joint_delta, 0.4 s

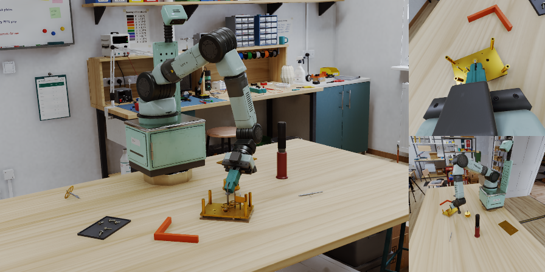R joints -11 59 16 116 84 -62 -9, 448 -13 82, 37 -66 -65, -87 -49 0, 3. Camera 1736 -913 624, -82 52 -23, 54 84 -4

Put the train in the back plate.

R511496513502499495494497
